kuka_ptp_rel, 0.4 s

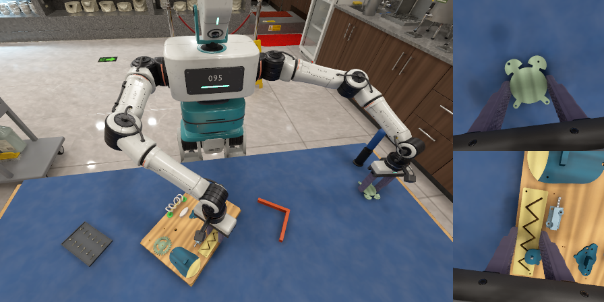R joints 90 10 -114 67 -80 68 99, 532 -57 32, 0 0 -100, -68 -73 0, 38. L joints 82 68 -109 50 -74 68 -27, 437 636 18, 0 -1 -100, -12 -99 1, 62. Torso joints 344. Base. Camera 804 -81 768, -67 13 -73, 17 99 2

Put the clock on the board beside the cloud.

R: PTP_REL {A1 0.59, A2 0.05, A3 0.43, A4 -0.04, A5 0.56, A6 0.93, A7 -0.27}
R: GRIP(53.1)
L: PTP_REL {A1 4.61, A2 6.70, A3 3.07, A4 11.46, A5 0.60, A6 3.16, A7 1.83}
L: GRIP(52.3)
